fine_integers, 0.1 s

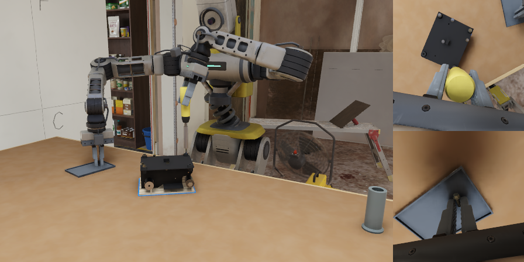R 431 -301 16, 1 0 -100, -82 57 0, 9. L 374 35 262, 26 -22 -94, -65 -76 0, 34. Base. Camera 1280 602 418, -84 -48 -23, -50 87 0
43085,-30126,1582,-14457,27799,-20,908,37406,3499,26196,27957,-10251,4967,3430,0,0,0

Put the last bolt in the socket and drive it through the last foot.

42896,-30424,1476,-14454,27794,-14,551,37430,3491,25920,27960,-10247,4964,2430,-14,2,4
